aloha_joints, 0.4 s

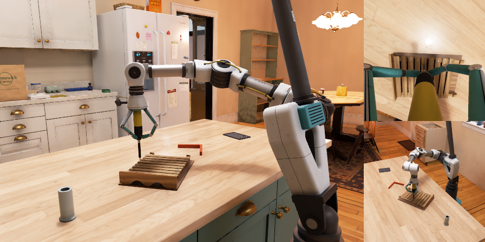R joints 130 -8 -112 46 -57 90 -43, 664 172 126, 0 -2 -100, 5 -100 2, 20, tips 0 -17 166, 16 8 166, -13 7 166. Torso joints 147. Base. Camera -239 855 446, 68 -71 -20, -72 -69 -1
[2.264, -0.144, -1.949, 0.795, -1.002, 1.577, -0.759, 0.11, 0.000, -0.017, 0.166, 0.016, 0.008, 0.166, -0.013, 0.007, 0.166, 0.147, 0.000, 0.000, 0.000]

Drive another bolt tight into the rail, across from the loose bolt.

[2.268, -0.135, -1.945, 0.813, -1.003, 1.565, -0.751, 0.03, 0.000, 0.003, 0.153, -0.012, -0.010, 0.141, 0.007, -0.002, 0.152, 0.147, 0.000, 0.001, 0.000]
